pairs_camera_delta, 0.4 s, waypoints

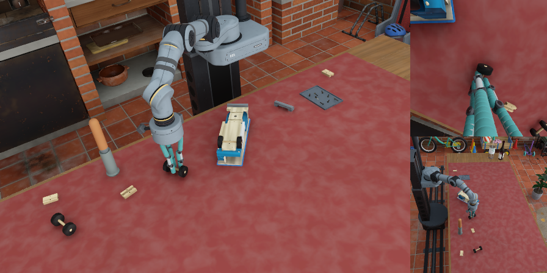R -100 103 1292, 12 77 63, 48 51 -72, 18. Base. Camera 906, -13 -77 -63

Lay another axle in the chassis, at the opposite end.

position x=+0 y=+0 z=+0 grip=-8
